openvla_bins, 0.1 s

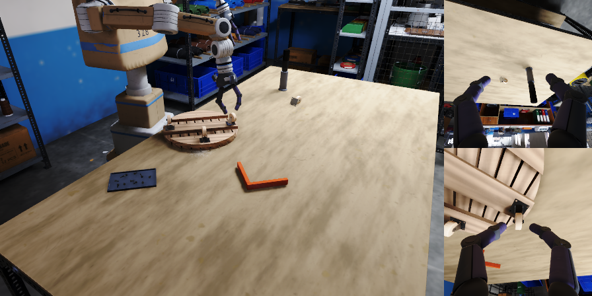R 36 -159 1264, 15 93 34, 80 -32 51, 40, tips 0 -29 146, 0 28 146. L 71 -547 1588, 41 84 36, 29 -49 82, 99, tips 0 58 146, 0 -58 147. Base. Camera 606, 0 -86 -51

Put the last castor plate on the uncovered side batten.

128 124 120 130 118 119 86 128 128 128 128 128 128 128 128 128 128 128 128 202 128 128 128 128 128 128 128 128 128
